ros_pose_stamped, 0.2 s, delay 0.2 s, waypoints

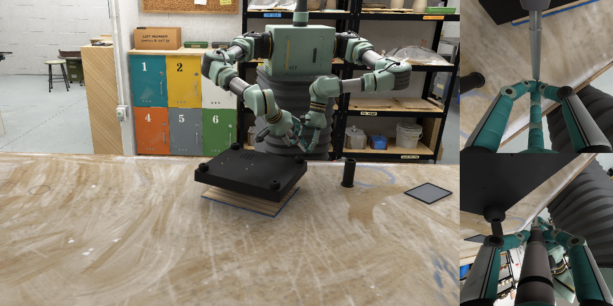R 479 -143 182, -48 57 -66, -79 4 61, 24, tips 0 -20 146, 17 10 146, -18 9 146. L 400 -47 98, 16 -20 -97, -37 -92 13, 0, tips 0 3 145, 4 -2 145, -5 -5 147. Base. Camera 1737 -536 641, -92 12 -38, 13 99 1
right_pose: {position: {x: 0.4792, y: -0.1431, z: 0.1818}, orientation: {x: 0.559, y: -0.720, z: -0.410, w: 0.017}}
right_gripper: {position: 0.0236}
right_thumb: {thumb_x: 0.0000, thumb_y: -0.0201, thumb_z: 0.1460}
right_index: {index_x: 0.0168, index_y: 0.0097, index_z: 0.1458}
right_middle: {middle_x: -0.0175, middle_y: 0.0093, middle_z: 0.1460}
left_pose: {position: {x: 0.4004, y: -0.0468, z: 0.0980}, orientation: {x: 0.975, y: -0.180, z: 0.099, w: 0.083}}
left_gripper: {position: 0.0000}
left_thumb: {thumb_x: 0.0000, thumb_y: 0.0033, thumb_z: 0.1453}
left_index: {index_x: 0.0043, index_y: -0.0018, index_z: 0.1453}
left_middle: {middle_x: -0.0049, middle_y: -0.0046, middle_z: 0.1473}
base: {forward: 0.0000, left: 0.0000, turn_left: 0.000}

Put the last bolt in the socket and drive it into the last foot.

right_pose: {position: {x: 0.4778, y: -0.1421, z: 0.1831}, orientation: {x: 0.559, y: -0.720, z: -0.410, w: 0.017}}
right_gripper: {position: 0.0209}
right_thumb: {thumb_x: 0.0000, thumb_y: 0.0111, thumb_z: 0.1258}
right_index: {index_x: -0.0181, index_y: -0.0131, index_z: 0.1138}
right_middle: {middle_x: 0.0186, middle_y: -0.0109, middle_z: 0.1151}
left_pose: {position: {x: 0.4006, y: -0.0475, z: 0.0981}, orientation: {x: 0.975, y: -0.179, z: 0.097, w: 0.087}}
left_gripper: {position: 0.0504}
left_thumb: {thumb_x: 0.0000, thumb_y: -0.0258, thumb_z: 0.1222}
left_index: {index_x: -0.0307, index_y: 0.0178, index_z: 0.1085}
left_middle: {middle_x: 0.0327, middle_y: 0.0189, middle_z: 0.1060}
base: {forward: 0.0000, left: -0.0002, turn_left: 0.000}
